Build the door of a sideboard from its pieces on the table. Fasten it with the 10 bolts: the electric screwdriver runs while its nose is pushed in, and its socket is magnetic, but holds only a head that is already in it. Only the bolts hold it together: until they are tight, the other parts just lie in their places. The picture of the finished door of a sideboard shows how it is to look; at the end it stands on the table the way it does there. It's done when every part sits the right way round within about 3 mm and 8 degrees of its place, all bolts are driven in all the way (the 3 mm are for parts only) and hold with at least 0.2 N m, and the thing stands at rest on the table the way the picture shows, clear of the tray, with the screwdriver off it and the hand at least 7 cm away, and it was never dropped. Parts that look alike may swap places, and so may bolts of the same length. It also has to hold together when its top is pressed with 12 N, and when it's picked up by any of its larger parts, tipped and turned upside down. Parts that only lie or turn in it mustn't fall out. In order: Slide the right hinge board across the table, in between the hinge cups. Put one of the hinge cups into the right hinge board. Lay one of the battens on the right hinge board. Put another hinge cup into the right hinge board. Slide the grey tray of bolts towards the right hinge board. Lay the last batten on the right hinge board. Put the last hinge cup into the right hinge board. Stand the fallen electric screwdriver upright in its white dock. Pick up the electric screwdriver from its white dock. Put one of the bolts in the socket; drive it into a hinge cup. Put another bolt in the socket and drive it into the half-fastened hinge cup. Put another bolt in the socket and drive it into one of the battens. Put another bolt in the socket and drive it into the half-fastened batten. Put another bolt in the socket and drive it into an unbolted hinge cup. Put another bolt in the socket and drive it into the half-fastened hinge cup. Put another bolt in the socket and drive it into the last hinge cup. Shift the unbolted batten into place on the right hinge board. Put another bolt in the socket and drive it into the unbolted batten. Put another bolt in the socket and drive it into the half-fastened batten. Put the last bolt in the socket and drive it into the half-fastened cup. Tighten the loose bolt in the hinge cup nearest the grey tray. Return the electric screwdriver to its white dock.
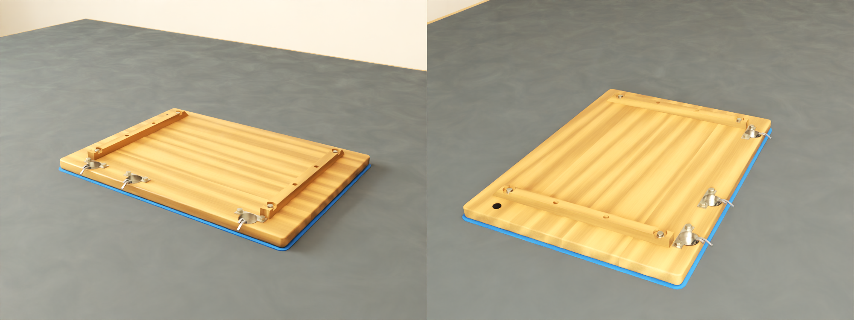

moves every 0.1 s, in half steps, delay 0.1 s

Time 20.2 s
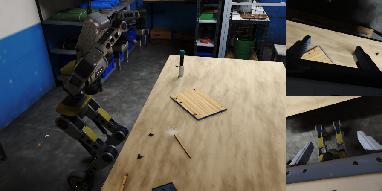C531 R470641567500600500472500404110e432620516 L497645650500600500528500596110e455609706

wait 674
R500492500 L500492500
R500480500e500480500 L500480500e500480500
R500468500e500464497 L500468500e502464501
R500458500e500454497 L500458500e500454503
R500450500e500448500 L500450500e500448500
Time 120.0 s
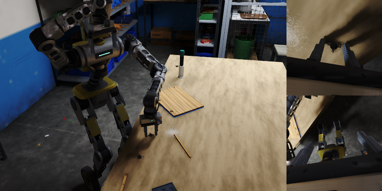C531 R454604531500600500423500436110e393582510 L506723516500600500402500479045e521661586

L500500500500500500485
hold
hold
hold
L500500500500500500490
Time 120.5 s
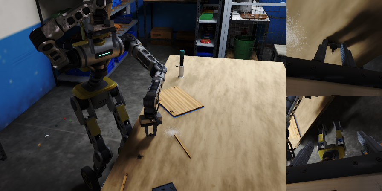C531 R454604531500600500423500436110e393582510 L506723516500600500402500479033e521661586

L500500500500500500490
L500500500500500500490
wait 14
L500498500
L500492500
L502484501
L502476501500498500500
L505470507500494500500
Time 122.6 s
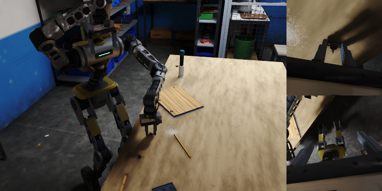C531 R454604531500600500423500436110e393582510 L506721516500600500402500479032e522660586

L508468512500488500500
L516468522500478500500e530486518
L522468530500470500500
L527474539500460500500
L531482546500452500500
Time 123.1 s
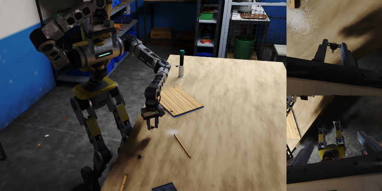C531 R454604531500600500423500436110e393582510 L509713520500600500407500463032e528657590

L535488552502448501500
L539492556502446501500
L539494556500444500500
L539498556500444500500
L540500554502444501500
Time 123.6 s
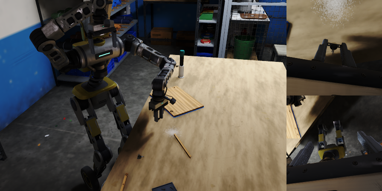C531 R454604531500600500423500436110e393582510 L519709535500600499436500423032e537659605

L541502557502444501500
L539502558501444498500
L539506558501442498500
L539510556500442500500
L539514556502444501500
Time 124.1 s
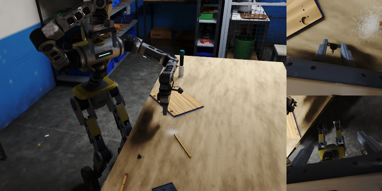C531 R454604531500600500423500436110e393582510 L529710551501600500485500401032e542661621

L538516554502448501500
L533514550500450500500
L530512542500458500500
L523512534500466500500
L516510524500476500500
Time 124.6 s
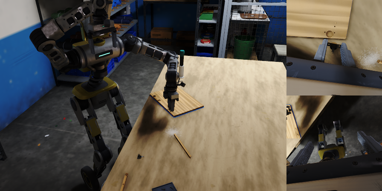C531 R454604531500600500423500436110e393582510 L539713565500600500532500405032e544661637

L511506515500484500500
L506502508500492500500
hold
L500500500
hold
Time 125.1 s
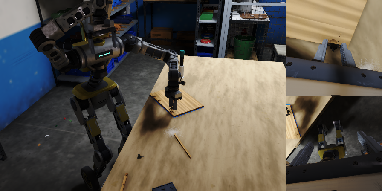C531 R454604531500600500423500436110e393582510 L541715569500600500545500411032e544661641

hold
hold
hold
hold
hold
hold
L500500500500498500500
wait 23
L500500500501500498500
L500502500503502497500
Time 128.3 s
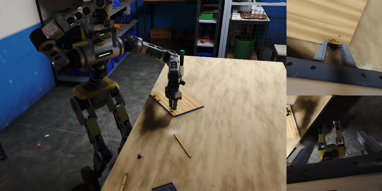C531 R454604531500600500423500436110e393582510 L541715569500600500546500411032e544661641

L499506502505502491500
L500508503508500485500
L500510503507500483500
L502512501508502485500
L500512500505502488500
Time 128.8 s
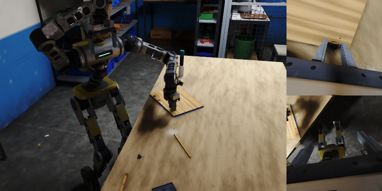C531 R454604531500600500423500436110e393582510 L541717569511599506545500411032e544662638

L500508500
L499506502501500498500
L499506502
L500506500500494500500
L501504498500482500500
